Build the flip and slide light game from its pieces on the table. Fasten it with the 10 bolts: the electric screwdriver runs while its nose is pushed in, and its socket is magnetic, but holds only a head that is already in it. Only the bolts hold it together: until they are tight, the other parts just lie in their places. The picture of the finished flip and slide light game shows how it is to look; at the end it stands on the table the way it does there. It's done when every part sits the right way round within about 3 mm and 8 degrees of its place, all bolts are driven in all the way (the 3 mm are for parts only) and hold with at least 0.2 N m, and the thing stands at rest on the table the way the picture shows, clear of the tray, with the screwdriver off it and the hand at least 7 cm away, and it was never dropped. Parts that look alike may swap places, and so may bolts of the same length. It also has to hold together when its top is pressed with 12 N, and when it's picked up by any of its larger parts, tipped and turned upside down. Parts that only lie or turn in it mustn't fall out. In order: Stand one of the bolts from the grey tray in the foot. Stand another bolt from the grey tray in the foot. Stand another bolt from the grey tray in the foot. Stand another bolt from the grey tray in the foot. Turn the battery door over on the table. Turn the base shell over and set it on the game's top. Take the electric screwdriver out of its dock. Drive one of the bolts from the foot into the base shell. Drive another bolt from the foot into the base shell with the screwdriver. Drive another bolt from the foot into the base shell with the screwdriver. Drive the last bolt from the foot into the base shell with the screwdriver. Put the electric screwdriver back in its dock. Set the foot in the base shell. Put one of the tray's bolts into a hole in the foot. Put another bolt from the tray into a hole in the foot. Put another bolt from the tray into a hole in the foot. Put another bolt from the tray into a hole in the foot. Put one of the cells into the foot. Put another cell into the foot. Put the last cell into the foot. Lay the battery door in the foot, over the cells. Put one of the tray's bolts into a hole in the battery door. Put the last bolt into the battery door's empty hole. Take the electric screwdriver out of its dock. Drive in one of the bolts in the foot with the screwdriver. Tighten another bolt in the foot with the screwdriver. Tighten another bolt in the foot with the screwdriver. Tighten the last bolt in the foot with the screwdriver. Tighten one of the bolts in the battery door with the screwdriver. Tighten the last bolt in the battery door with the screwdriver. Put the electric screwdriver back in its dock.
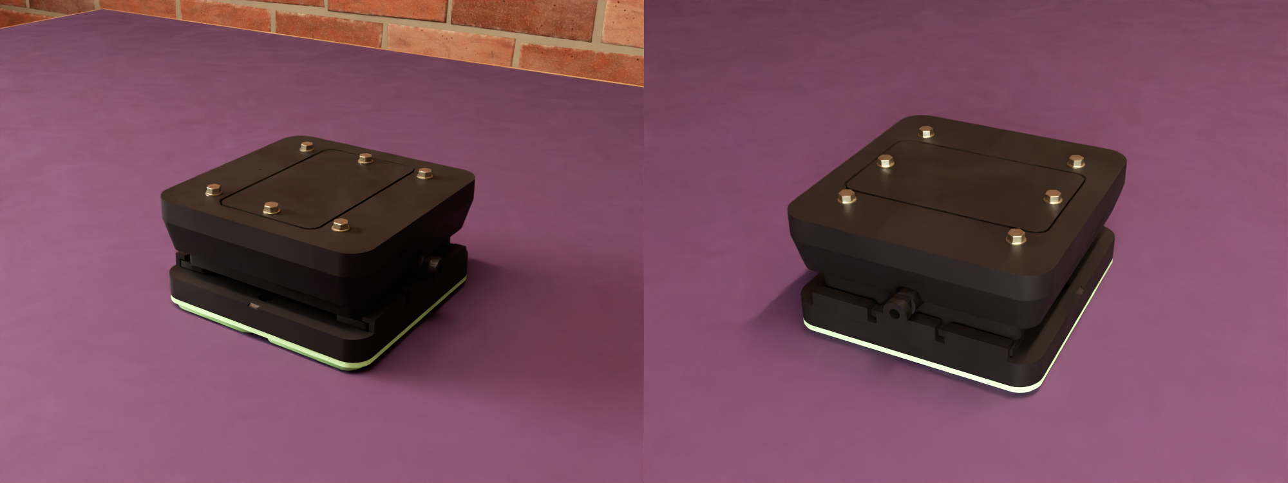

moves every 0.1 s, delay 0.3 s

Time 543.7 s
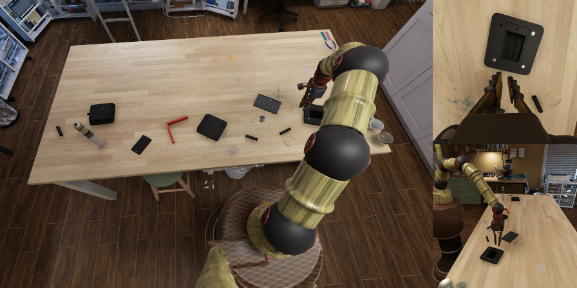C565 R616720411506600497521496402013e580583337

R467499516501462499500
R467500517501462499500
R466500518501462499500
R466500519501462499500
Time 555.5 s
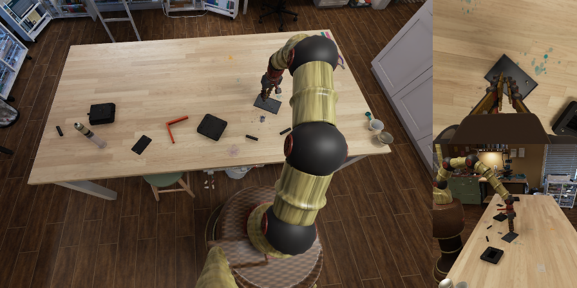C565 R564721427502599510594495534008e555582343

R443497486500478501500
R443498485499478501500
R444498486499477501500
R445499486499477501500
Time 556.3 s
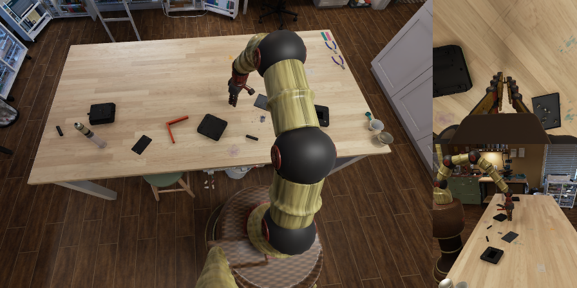C565 R516720415495600507552496586008e531575338

R444498487499478501500
R444499487499477501500
R445500485499477501500
R445498485499478501500
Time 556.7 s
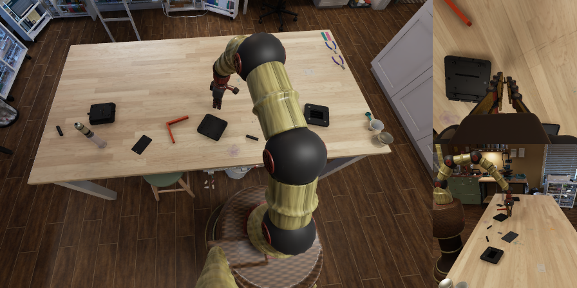C565 R496720411493600504526498596008e522576336

R445497485499478501500
R446499485500478501500
R450501487500479501500
R455504488499481501500
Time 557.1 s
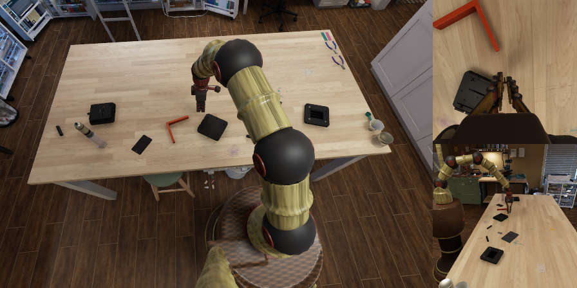C565 R473720405492600500494500600008e510578335

R469505491499487501500
R486504495500494501500
R499502498500498501500
R502502500
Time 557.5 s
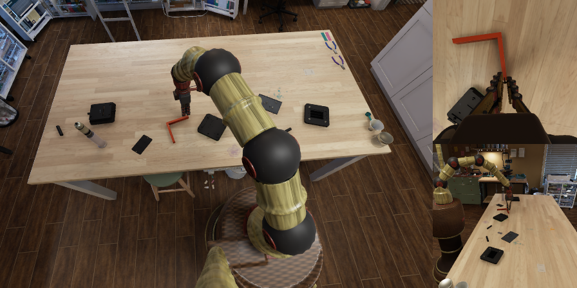C565 R454722401492600497466501594008e499582333

R501502500
R500501499
R500499499
hold
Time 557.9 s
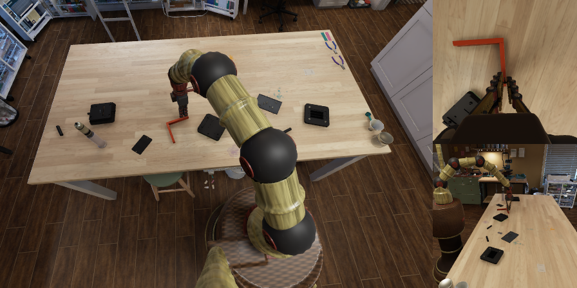C565 R452724400492600496463501593008e497585334

hold
hold
hold
hold
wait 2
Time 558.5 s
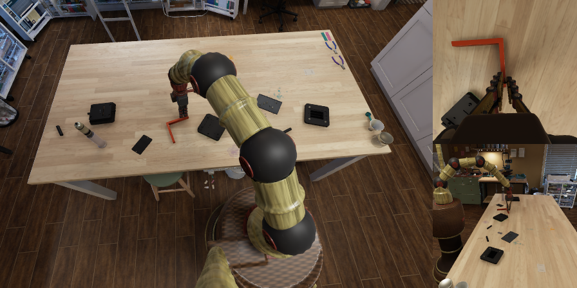C565 R452724400492600496463501593008e497585334

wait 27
R501499499
R502500499
R503501499500501500500
R503501499500502500500
R502501499
R501502499501501500500
R501502499
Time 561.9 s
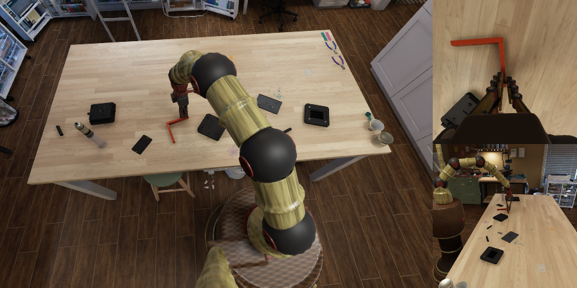C565 R452725400492600496464501593008e497586334

R501502498
R501501499
R501501499
R501500499
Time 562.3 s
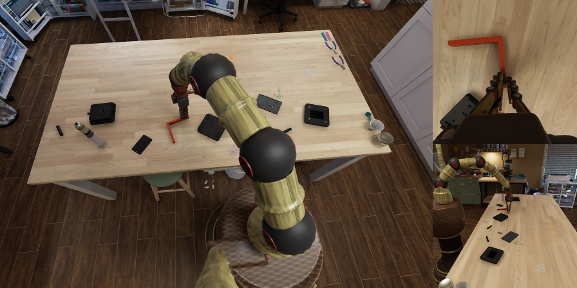C565 R452727400492600497465500594008e497587334

R501498499
hold
hold
hold
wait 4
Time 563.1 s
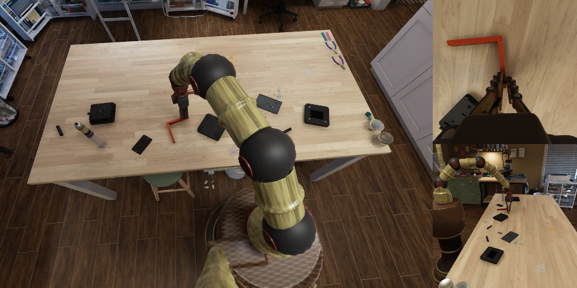C565 R452727400492600497465500594008e497587334

R501498499500500500505
hold
hold
hold
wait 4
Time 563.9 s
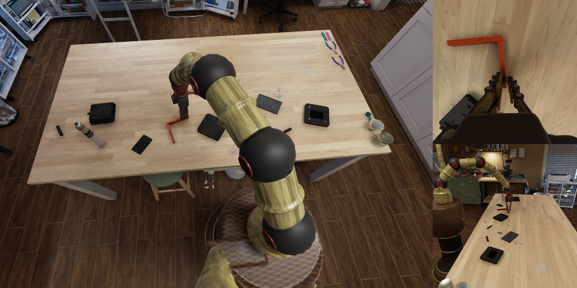C565 R452727400492600497465500594013e497587334

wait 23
R501494499
R501489499500501500500
R502486499500509500500
R502488498500521499500
